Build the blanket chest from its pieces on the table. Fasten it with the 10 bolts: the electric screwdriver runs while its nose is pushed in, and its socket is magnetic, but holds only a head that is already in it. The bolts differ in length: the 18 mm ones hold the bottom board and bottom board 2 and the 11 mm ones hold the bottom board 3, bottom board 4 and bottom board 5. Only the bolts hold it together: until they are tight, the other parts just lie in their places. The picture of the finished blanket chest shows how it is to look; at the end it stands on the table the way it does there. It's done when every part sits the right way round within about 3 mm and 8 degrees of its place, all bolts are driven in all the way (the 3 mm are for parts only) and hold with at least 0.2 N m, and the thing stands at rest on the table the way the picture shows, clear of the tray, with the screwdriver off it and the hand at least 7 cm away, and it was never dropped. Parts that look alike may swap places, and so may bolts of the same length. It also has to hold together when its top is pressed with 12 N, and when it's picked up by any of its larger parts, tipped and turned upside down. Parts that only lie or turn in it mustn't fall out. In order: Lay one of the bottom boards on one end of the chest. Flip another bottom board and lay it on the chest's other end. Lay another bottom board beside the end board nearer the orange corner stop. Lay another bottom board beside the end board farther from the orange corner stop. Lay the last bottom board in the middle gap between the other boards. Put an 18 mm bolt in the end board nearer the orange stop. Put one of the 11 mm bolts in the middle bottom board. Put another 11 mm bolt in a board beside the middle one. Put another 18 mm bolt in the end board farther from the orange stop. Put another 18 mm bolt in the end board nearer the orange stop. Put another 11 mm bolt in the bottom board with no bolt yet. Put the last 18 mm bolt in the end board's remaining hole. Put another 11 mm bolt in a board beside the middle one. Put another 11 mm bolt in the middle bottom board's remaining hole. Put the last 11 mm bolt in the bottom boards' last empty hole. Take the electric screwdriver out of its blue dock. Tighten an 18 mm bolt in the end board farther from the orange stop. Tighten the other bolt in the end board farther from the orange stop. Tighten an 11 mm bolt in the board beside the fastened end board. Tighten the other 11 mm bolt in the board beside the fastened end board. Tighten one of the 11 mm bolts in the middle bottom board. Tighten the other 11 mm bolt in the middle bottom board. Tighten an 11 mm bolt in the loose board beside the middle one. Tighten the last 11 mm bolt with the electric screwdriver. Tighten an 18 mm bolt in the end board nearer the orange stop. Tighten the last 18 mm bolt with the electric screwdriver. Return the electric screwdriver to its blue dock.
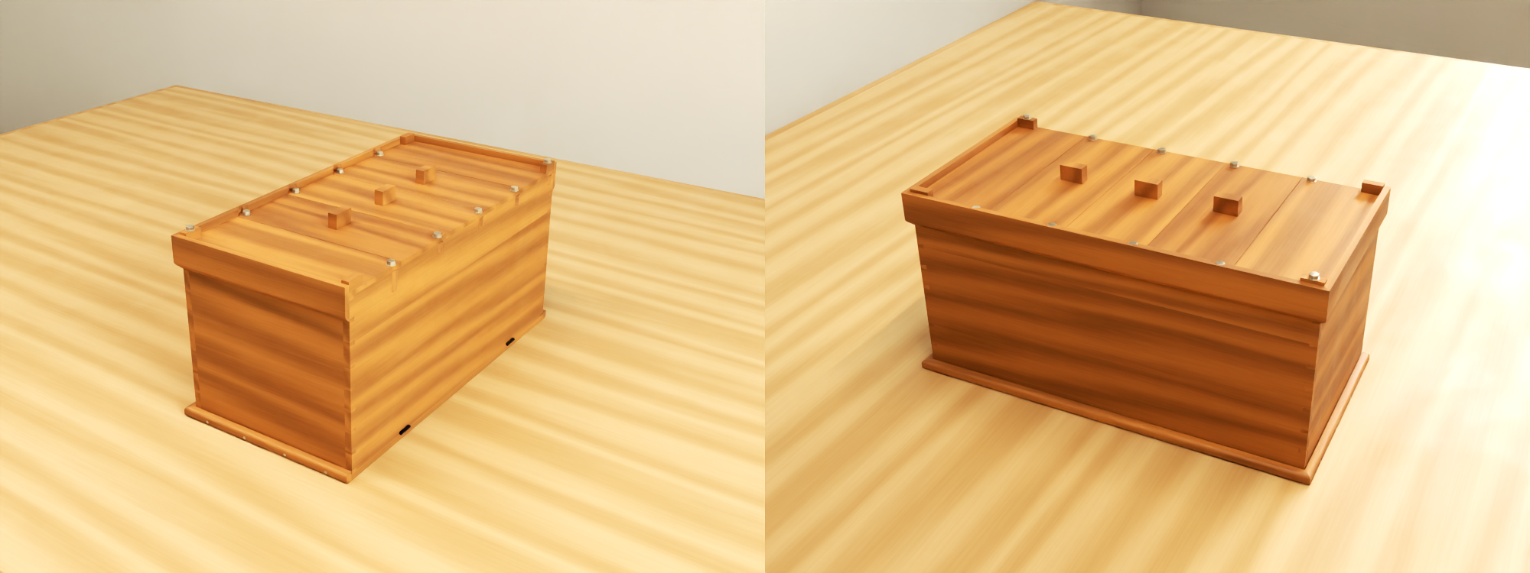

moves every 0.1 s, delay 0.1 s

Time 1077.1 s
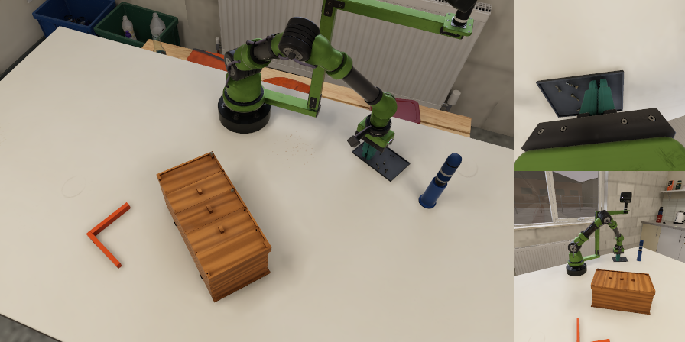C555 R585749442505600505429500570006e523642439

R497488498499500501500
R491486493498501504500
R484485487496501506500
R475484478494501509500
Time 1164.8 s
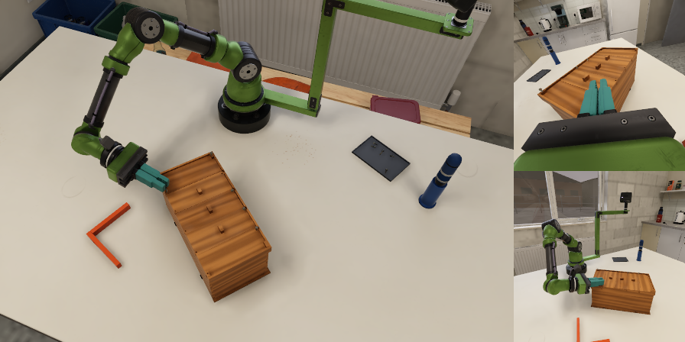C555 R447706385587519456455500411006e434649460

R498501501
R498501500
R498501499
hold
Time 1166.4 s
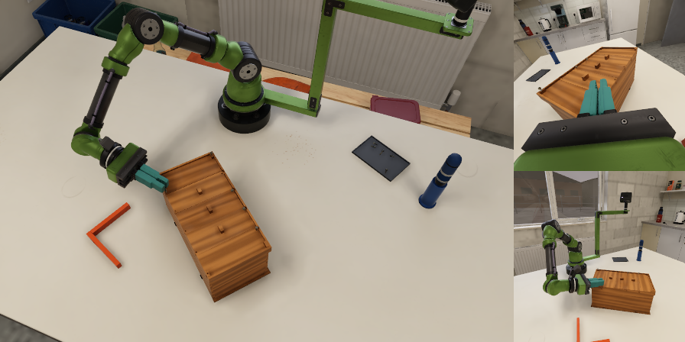C555 R446707385587519455455500411006e433649460

R500500500
R500501499
hold
R501500500
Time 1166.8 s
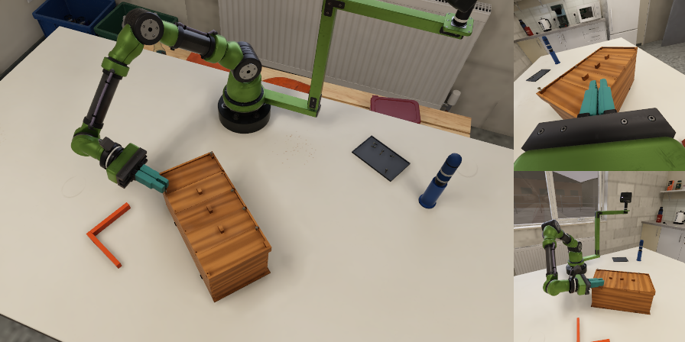C555 R446707385588519456455500411006e433649460

hold
R500500501
hold
R500501501
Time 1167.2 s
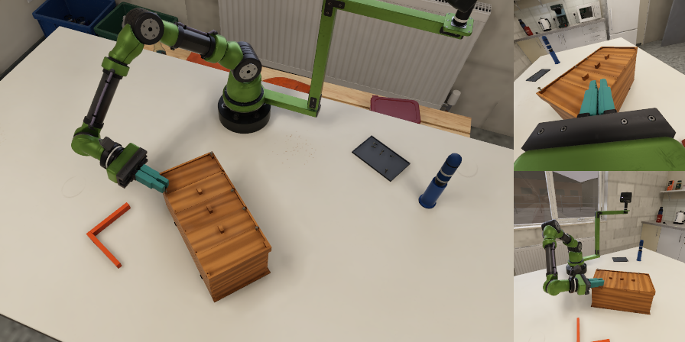C555 R446707385587519455455500411006e433649460

R501502500
R500503500
R500503500
R500503500
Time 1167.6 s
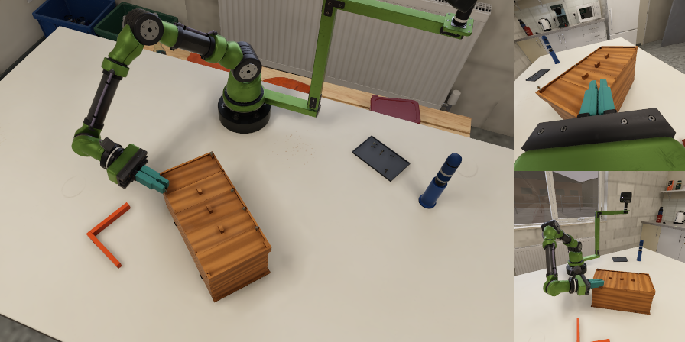C555 R446708385587519455455500411006e433650460

R500503500500500500514
hold
hold
hold
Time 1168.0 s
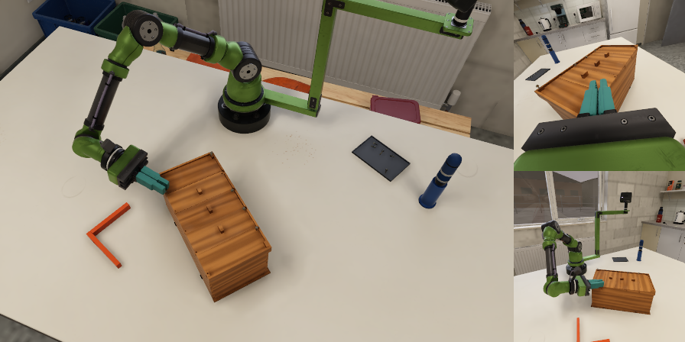C555 R446709385587519456455500411013e433650460

hold
hold
hold
hold
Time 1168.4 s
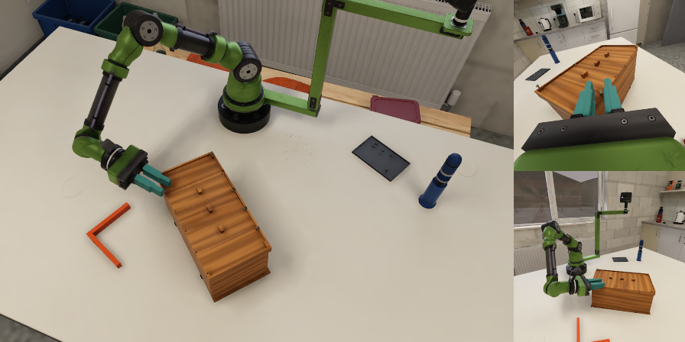C555 R446709385587519456455500411020e433650460

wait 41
R500499500
R500498500
R500495500
R501491500
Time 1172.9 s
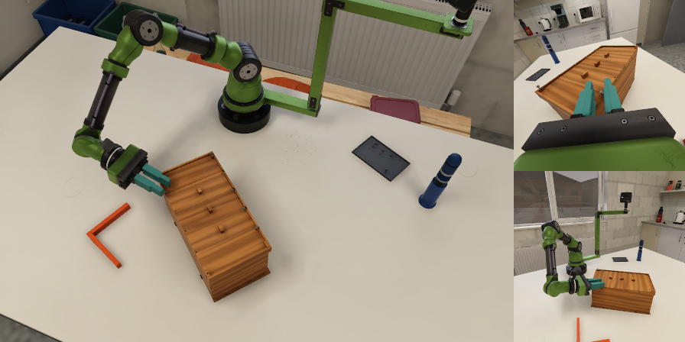C555 R446708385587519456455500411020e433650460

R503486498499499502500
R508481495498499505500
R516478491497499507490
R525479487496498510500
